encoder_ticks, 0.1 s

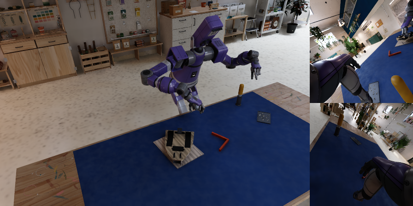R joints 85 78 -64 117 96 -52 -25, 441 -240 157, 0 0 -100, 54 84 0, 55, tips 15 12 125, 24 83 125, 6 82 126, -10 40 66. L joints 5 49 50 129 91 -68 -20, 399 342 262, 37 -21 -90, -78 45 -43, 64, tips 15 7 125, 15 -101 125, 6 -44 74, -10 -40 66. Torso joints 410. Base. Camera 1540 -1028 1104, -77 33 -54, 42 91 -5
3010,2933,1315,3380,3135,1456,1765,55,15,12,125,24,83,125,6,82,126,-10,40,66,2105,2604,2612,3521,3081,1272,1821,64,15,7,125,15,-101,125,6,-44,74,-10,-40,66,410,0,0,2048

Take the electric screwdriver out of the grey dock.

3011,2932,1315,3384,3131,1455,1770,56,15,12,125,23,82,126,6,82,126,-10,40,66,2104,2601,2615,3519,3084,1270,1816,64,15,6,124,15,-101,125,6,-44,74,-10,-40,66,410,-10,35,2048
